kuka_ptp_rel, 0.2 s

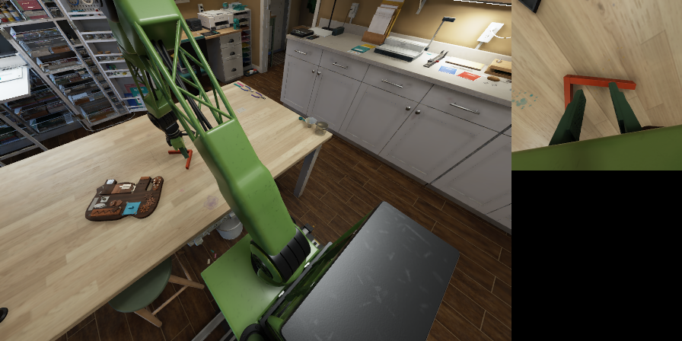R joints -3 38 119 -12 25 120, 733 9 43, -3 -9 -100, -96 29 0, 40. Torso joints 555. Base. Camera -2 145 710, 48 -41 -78, -65 -76 0

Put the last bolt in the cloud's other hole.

PTP_REL {A1 4.12, A2 -0.12, A3 1.26, A4 1.53, A5 -2.43, A6 -12.23}
